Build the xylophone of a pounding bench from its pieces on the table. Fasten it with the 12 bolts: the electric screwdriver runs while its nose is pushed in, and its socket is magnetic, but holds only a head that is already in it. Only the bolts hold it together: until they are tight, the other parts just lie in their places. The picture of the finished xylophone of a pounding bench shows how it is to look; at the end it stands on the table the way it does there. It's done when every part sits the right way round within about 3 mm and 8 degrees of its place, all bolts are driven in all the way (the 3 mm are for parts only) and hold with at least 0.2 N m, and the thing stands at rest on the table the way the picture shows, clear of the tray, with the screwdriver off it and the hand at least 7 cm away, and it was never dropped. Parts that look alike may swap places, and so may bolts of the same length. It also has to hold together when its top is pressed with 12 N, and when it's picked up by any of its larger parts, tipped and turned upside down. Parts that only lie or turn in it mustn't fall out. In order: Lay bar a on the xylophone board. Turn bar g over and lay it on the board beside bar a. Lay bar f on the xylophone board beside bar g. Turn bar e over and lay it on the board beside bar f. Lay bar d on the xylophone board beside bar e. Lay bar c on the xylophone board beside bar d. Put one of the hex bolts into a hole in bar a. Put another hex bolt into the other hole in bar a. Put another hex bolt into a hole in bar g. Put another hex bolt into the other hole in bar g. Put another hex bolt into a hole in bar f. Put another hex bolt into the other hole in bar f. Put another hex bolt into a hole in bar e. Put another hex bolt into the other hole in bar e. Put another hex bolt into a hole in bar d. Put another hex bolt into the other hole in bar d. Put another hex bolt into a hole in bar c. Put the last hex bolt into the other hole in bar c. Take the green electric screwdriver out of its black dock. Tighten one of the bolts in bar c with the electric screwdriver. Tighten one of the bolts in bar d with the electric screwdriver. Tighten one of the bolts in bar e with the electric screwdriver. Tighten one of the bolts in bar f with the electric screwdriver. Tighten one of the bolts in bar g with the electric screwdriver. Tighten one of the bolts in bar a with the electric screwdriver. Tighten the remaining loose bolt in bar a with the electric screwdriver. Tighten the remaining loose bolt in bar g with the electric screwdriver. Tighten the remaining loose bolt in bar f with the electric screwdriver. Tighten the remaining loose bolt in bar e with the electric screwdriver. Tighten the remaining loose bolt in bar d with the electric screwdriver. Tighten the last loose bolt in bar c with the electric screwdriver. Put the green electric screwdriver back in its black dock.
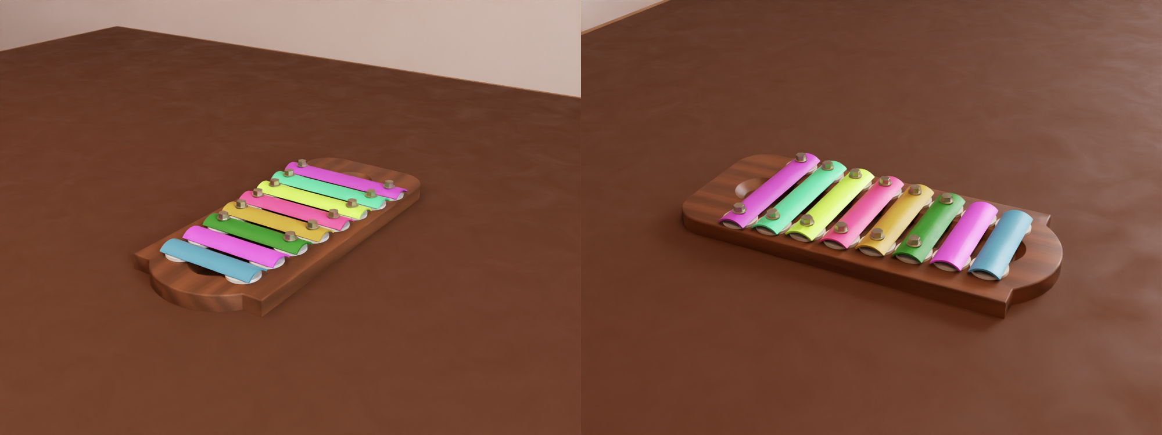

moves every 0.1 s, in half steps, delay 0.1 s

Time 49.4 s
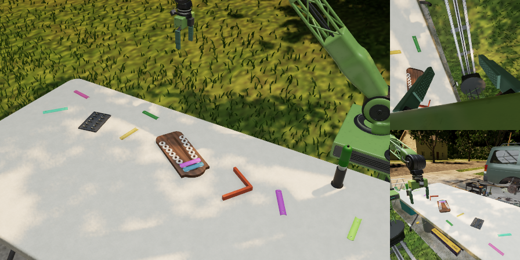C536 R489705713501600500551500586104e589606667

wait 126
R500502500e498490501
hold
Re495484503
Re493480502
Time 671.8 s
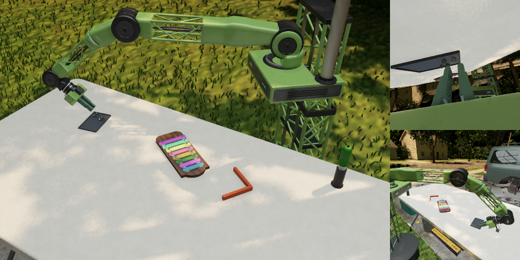C536 R380773669575564480526500597014e427666676

hold
hold
hold
hold
hold
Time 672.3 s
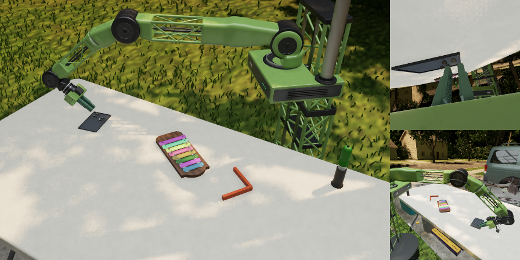C536 R380773669575564480526500597014e427666676

hold
hold
hold
R499500502
hold
R500500500
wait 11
R504502499
R512506495500498500500
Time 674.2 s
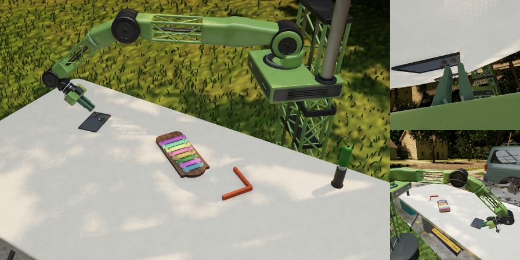C536 R380773669575564480526500597014e427666676

R516510494500496500500
R516514494
R513514497
R509510498
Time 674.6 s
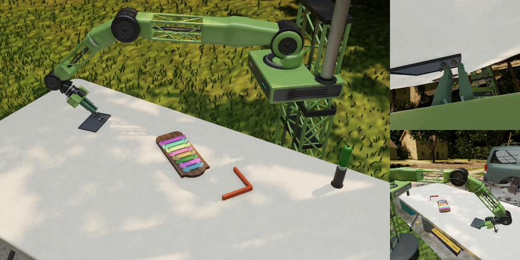C536 R384776668575563482524500597014e427664674

R504508499
R502506501
R502504501
hold
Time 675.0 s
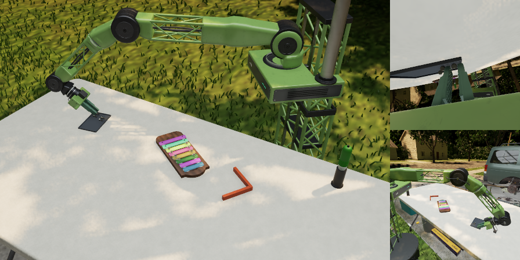C536 R384777668575564482524500597014e427665674

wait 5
R500502500500500500486
hold
hold
hold
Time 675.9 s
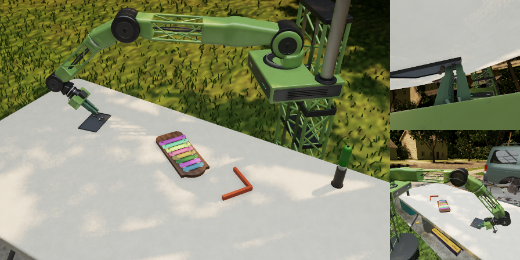C536 R384778668575563482524500597008e427665674

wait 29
R501500498
R502484499499498502500
R507466498
R512456495504490507500
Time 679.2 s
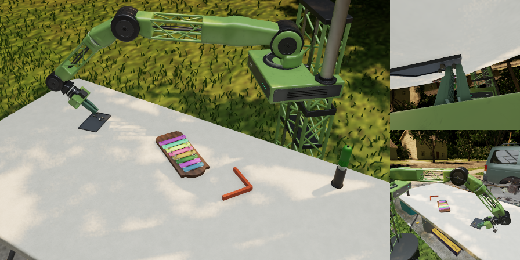C536 R385774667575564482523500597008e427660674

R517460492507480512500
R528462487509472513500
R536470483509468513500
R540478482507466512500
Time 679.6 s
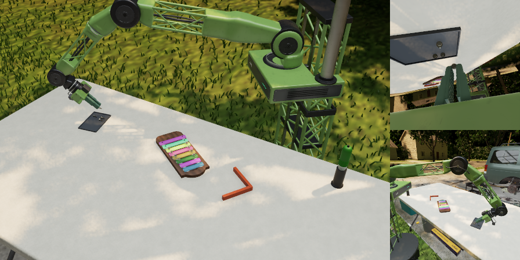C536 R391766665570571500505496600008e430640665

R544484483505464512500
R545492481504464509500
R544498477502464507500
R543502481500464506500
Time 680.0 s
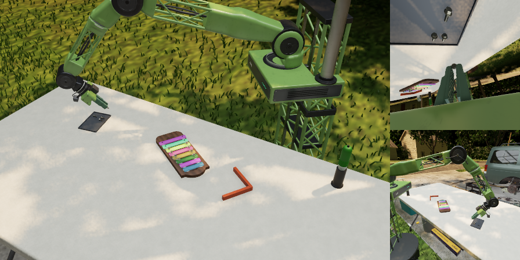C536 R401764661562576520478493597008e434626653

R542500483500464508500
R544498483498464506500
R543498479496464505500
R541500478496464505500
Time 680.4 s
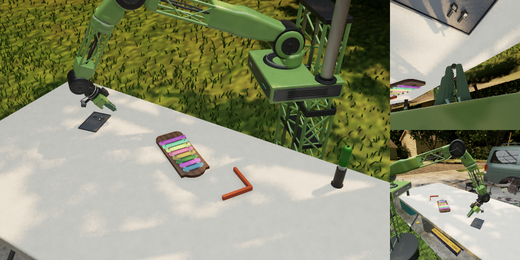C536 R410765657550579534452492588008e438615643

R539500478495464503500
R541502480493464502500
R541502480493466502500
R541500478491466502500
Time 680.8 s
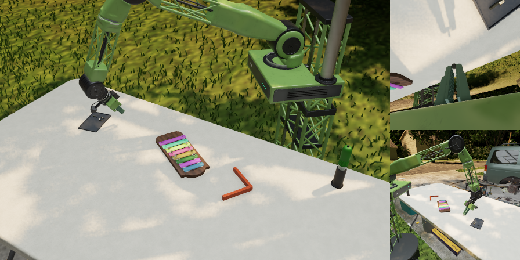C536 R418765653537582543430494571008e443607634

R539500478491464502500
R539498480490464499500
R540498476488466499500
R540498476488468499500
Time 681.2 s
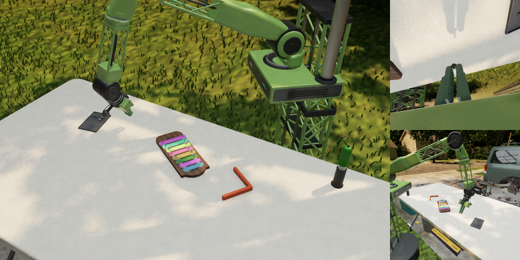C536 R427765647525586545413499550008e448600627

R542500476488466499500
R544504477486466498500
R544502477484468498500
R544502477482468497500
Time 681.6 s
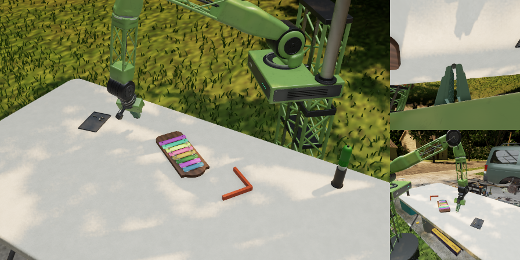C536 R435766642516590542404503529008e451596623

R542504476483468495500
R540502476483470495500
R540498474481470495500
R542498474480470497500
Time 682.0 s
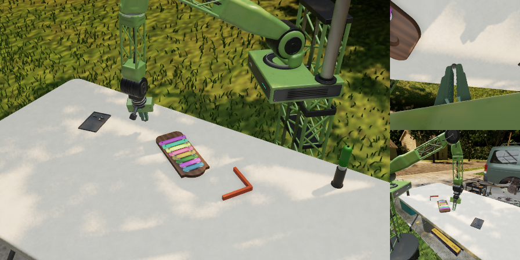C536 R445766635508595531400509501008e455590621

R544498477478472496500
R544498475479472494500
R544498475479472494500
R547500474477472494500
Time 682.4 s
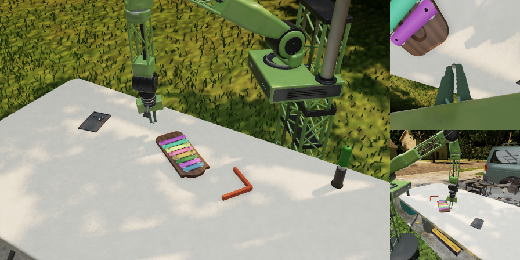C536 R454766629506598517403510477008e458587621

R546500475475474493500
R548502476475474493500
R549504474473476493500
R549504474473476493500
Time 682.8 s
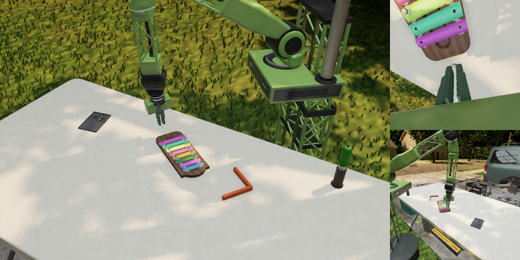C536 R463766624509600502410509458008e458586622

R551504475474476491500
R549506472472478490500
R549506474472480488500
R546506475472480488500
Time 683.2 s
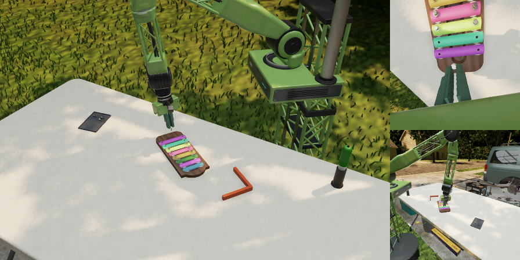C536 R474767617516597484419504441008e456588625

R546508477474482491500
R538510482477486492500
R529510485483490493500
R522512489489494495500
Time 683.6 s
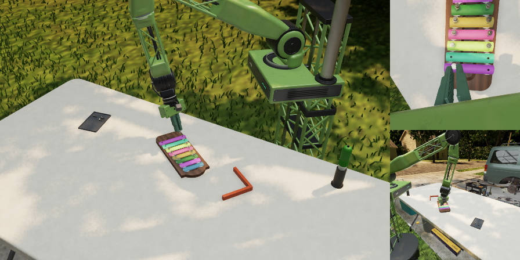C536 R484768611526591469428497431008e451595628

R517514492
R512512493
R510510494
R505506497
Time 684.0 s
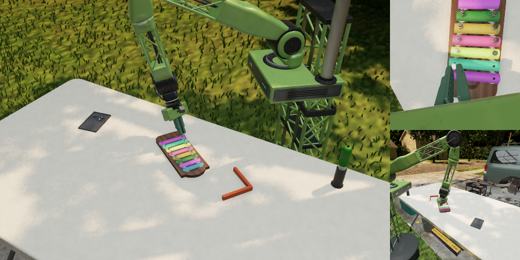C536 R487771610528590467428496430008e449599626

R502504499
R502502499
hold
hold
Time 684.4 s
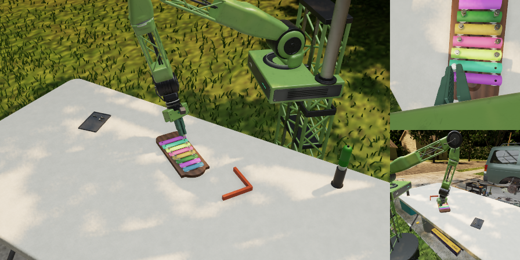C536 R488771609528590467428496430008e449600625

R500500500
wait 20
R500502500
R500504500
R501506498
R501508498
